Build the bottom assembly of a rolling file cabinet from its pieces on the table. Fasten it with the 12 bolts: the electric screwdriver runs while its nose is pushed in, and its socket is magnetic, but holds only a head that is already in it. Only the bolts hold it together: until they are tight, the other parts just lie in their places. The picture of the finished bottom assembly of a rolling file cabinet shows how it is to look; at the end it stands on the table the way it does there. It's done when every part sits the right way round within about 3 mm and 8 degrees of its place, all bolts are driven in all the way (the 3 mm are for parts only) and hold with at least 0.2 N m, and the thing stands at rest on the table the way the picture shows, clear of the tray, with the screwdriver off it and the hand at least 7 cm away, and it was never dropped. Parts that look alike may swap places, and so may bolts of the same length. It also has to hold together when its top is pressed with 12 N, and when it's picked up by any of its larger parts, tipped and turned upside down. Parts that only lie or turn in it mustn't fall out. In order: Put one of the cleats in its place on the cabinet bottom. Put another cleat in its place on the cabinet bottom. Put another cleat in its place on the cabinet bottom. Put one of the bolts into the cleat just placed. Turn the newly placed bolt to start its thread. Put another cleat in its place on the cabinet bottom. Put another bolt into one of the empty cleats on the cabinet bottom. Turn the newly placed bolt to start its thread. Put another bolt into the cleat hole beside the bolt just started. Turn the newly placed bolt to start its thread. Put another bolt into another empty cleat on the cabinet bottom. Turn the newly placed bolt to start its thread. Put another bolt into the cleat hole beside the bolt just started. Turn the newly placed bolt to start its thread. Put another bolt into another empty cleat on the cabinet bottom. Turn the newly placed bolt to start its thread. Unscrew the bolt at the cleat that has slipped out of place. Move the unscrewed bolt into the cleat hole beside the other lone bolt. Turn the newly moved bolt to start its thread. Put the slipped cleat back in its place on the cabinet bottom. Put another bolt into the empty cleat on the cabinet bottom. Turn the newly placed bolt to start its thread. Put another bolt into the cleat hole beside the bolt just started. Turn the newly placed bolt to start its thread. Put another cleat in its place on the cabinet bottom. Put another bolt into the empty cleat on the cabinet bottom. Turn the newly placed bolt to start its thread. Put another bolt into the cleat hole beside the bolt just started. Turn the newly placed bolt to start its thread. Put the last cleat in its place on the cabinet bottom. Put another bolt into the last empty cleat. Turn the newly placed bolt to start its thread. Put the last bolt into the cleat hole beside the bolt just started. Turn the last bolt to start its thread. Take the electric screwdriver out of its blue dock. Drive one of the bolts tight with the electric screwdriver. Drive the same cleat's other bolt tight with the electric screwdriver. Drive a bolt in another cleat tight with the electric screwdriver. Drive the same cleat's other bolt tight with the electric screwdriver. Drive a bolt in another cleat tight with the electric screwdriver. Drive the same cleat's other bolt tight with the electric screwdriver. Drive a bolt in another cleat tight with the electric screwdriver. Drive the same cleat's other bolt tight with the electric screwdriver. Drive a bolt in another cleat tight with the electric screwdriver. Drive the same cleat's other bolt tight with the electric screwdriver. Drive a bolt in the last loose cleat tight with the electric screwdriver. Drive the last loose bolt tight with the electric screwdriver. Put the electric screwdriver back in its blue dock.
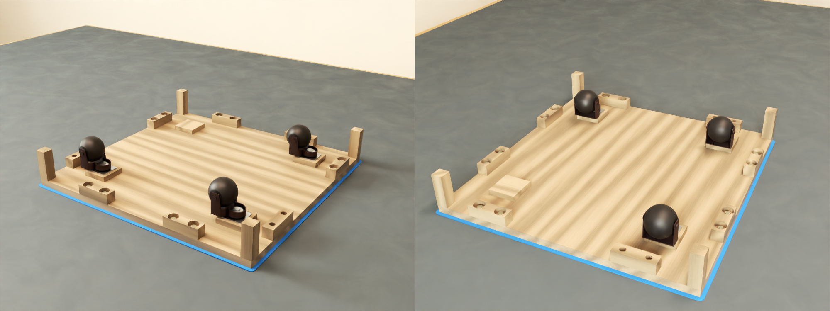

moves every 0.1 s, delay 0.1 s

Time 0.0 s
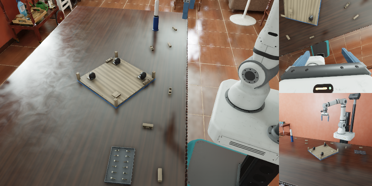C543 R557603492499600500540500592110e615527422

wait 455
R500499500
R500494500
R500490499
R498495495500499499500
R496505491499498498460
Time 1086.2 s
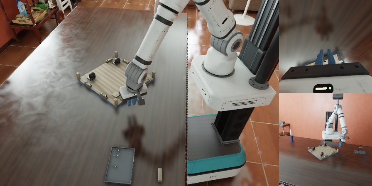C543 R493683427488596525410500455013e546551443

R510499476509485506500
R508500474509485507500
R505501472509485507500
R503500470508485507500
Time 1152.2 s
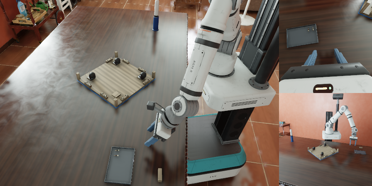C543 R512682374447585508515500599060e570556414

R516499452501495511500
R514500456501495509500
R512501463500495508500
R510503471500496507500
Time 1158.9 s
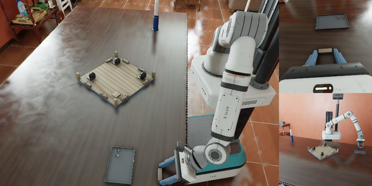C543 R522692346429571501503501600053e578574396

R500500500500500500493
R500499500500500500493
hold
R500500500
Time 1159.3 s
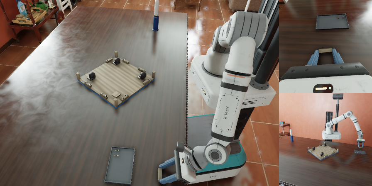C543 R522692346429571502503500600046e578574396

R500500500500500500493
R500500500500500500504
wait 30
R500499500
R500494500
R499489501
R492487505503498499500
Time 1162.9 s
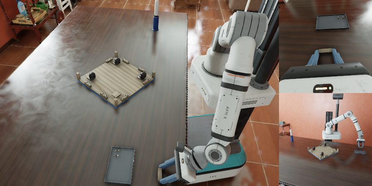C543 R522690345429571502503500600046e578572397

R484489509506496498500
R476492514509493497500
R471494519512491497500
R467496522514490497500
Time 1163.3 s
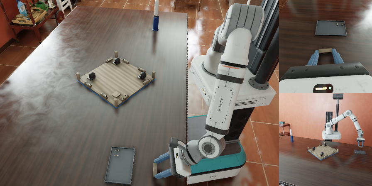C543 R514686350432573503495490599046e573569401

R465496523515490498500
R465495524515489499500
R465495524515489498500
R466496526515489498500
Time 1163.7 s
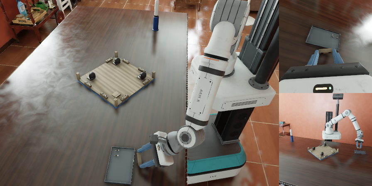C543 R499684360433574509479469593046e564567406

R467496527515489498500
R468495528515488497500
R468495529516488497500
R469495530515489497500
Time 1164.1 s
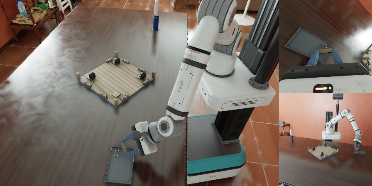C543 R486683370434574513464453581046e558567411

R471494531515489497500
R472494532515489497500
R472495533515489496500
R472496534515489496500
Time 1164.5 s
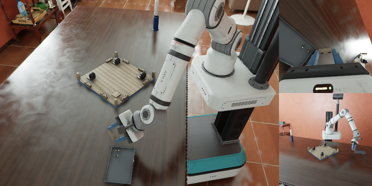C543 R472680386435573519447438558046e549565419

R473495536514488496500
R475495536514488495500
R476495536514489495500
R477496536514489495500
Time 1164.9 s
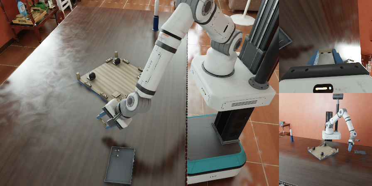C543 R460678401436573524435432534046e543564427

R478496537515489494500
R480496539515489494500
R481496540514489494500
R481496540514488494500
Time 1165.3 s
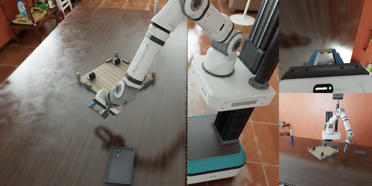C543 R451677417438573529425434508046e537563435

R481495540513488493500
R482495540513489493500
R484494541513489493500
R485494542514489493500
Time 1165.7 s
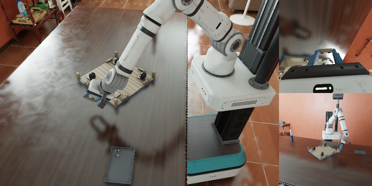C543 R443675434441574533420443482046e533562444

R486495544514489492500
R488496544513489492500
R491496544513489492500
R493495544513489491500
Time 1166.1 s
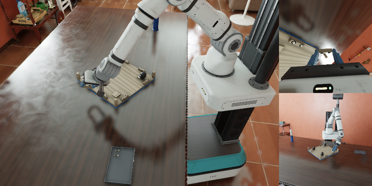C543 R437673453443573537419459458046e530561453

R493495545513489491500
R494495546512489491500
R495495546512489491500
R496498544512489492500
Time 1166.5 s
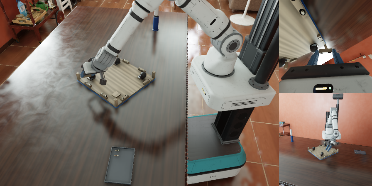C543 R434671472447574542423479439046e529560462

R497503540512490493500
R498512533510493494500
R498520525508495496500
R498524514505496498500
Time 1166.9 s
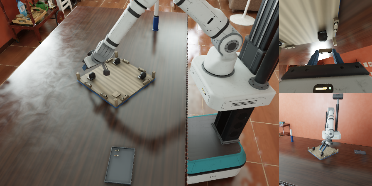C543 R433674488448572546431497428046e525563468

R499522506
R500516501
R500511500
hold
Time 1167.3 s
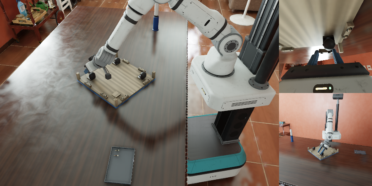C543 R433682491448571547433500426046e521568469

hold
hold
hold
hold
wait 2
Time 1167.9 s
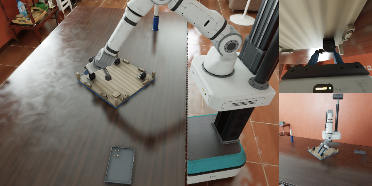C543 R433683491448571547433500426046e521568469

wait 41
R500501500
R499502501
R497502502
R496502502
R497502502
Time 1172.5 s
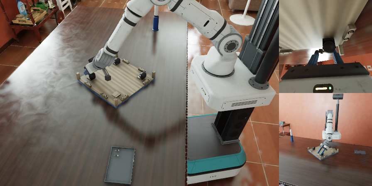C543 R431684491448571547433500426046e520569469

R497502503500499501500
R497502503
R497503503
R497503503
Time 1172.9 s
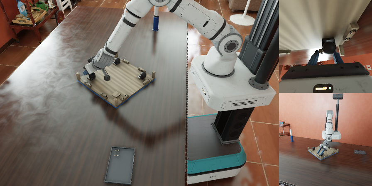C543 R430685492447571547433499425046e520570470

R496503503
R496502503
R497503503
R499504503
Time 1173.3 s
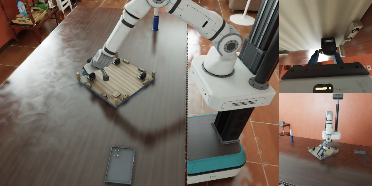C543 R429686494447571547433499425046e519572471

R499504502
R499503501
R499502500
R500502500
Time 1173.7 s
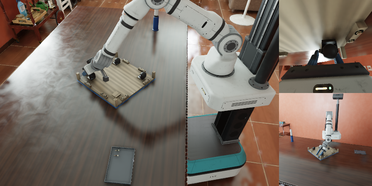C543 R428688494447571547433499425046e517574471

R500502500
hold
R500500500
hold
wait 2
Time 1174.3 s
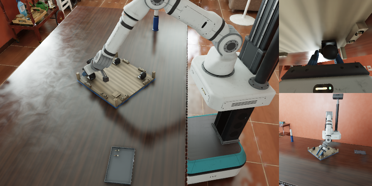C543 R428688494447571547433499425046e517574471

hold
hold
hold
hold
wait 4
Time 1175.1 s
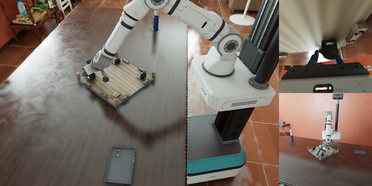C543 R428688494447571547433499425046e517574471

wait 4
R500500500499500500514
R500500500499500500510
hold
hold
hold
